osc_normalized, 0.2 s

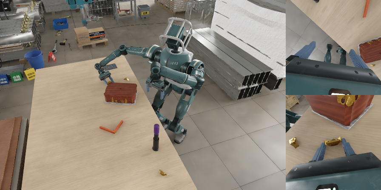R 380 -475 15, 7 84 -54, 100 -8 1, 52. L 500 152 295, 0 0 -100, 0 -100 0, 110. Base. Camera 1348 794 1185, -57 -51 -65, -65 76 -2

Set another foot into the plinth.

[0.006, -0.002, 0.093, 0.000, 0.000, 0.000, 0.22, 0.000, 0.000, 0.000, 0.000, 0.000, 0.000, -1.00, 0.000, 0.000, 0.000]
